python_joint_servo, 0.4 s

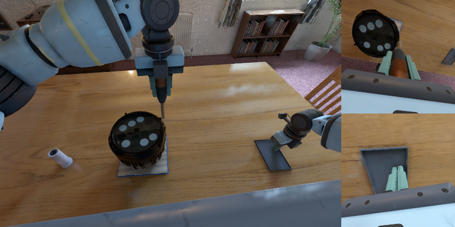R joints 66 72 -77 83 81 -62 4, 406 -533 15, 0 0 -100, 13 -99 0, 2. L joints 113 7 -78 82 93 -103 76, 473 -22 353, 2 0 -100, 0 -100 0, 30. Torso joints 473. Base. Camera 145 -9 630, 65 -8 -75, -12 -99 0
right.servo_j([1.145, 1.261, -1.340, 1.451, 1.406, -1.079, 0.072])
right.gripper.move(0.002)
left.servo_j([1.971, 0.115, -1.365, 1.431, 1.618, -1.791, 1.325])
left.gripper.move(0.030)
torso.move(0.473)
base.move(0.000, 0.000, 0.000)

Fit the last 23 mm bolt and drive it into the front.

right.servo_j([1.150, 1.285, -1.331, 1.499, 1.405, -1.086, 0.077])
right.gripper.move(0.000)
left.servo_j([1.929, 0.201, -1.310, 1.551, 1.629, -1.724, 1.361])
left.gripper.move(0.001)
